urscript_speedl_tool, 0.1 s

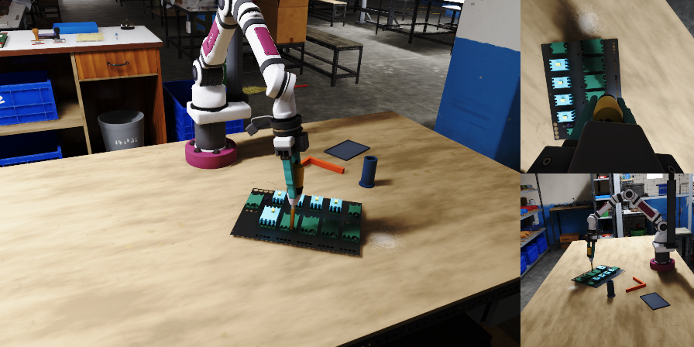R 94 488 847, 18 98 -8, -39 0 -92, 37. Camera 621, 1 47 88, 100 -2 0

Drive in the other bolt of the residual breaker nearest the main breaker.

speedl(in_tool([-0.001, 0.002, 0.011, 0.00, 0.00, 0.00]), a=5)
rq_move(252)
